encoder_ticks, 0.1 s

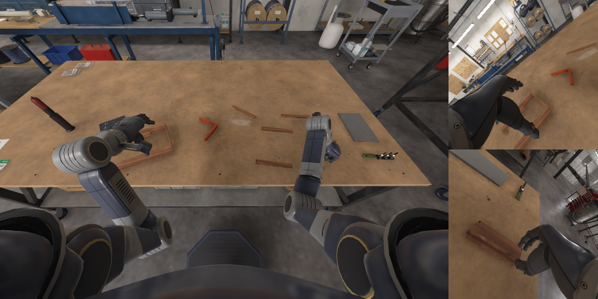R joints 15 33 5 73 -39 -97 74, 483 -457 65, 0 1 -100, -19 -98 -1, 26, tips 15 26 125, 24 67 125, 6 67 125, -10 40 66, -21 39 60. L joints 9 17 14 132 17 -95 -15, 448 270 254, 34 0 -94, -94 0 -34, 96, tips 15 12 123, 21 -106 124, 4 -106 125, -13 -107 122, -28 -104 102. Torso joints 577. Base. Head 0 55. Camera 105 0 667, 57 0 -82, 0 -100 0
2217,2420,2105,2878,1599,945,2886,26,15,26,125,24,67,125,6,67,125,-10,40,66,-21,39,60,2148,2242,2210,3553,2237,968,1881,96,15,12,123,21,-106,124,4,-106,125,-13,-107,122,-28,-104,102,577,0,0,2048,2047,2673

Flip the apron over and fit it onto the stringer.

2217,2418,2105,2875,1599,949,2888,26,15,26,125,24,67,126,7,68,125,-10,41,66,-21,39,60,2148,2242,2210,3553,2237,968,1881,96,15,12,123,21,-106,124,4,-106,125,-13,-107,122,-28,-104,102,577,0,0,2048,2047,2673
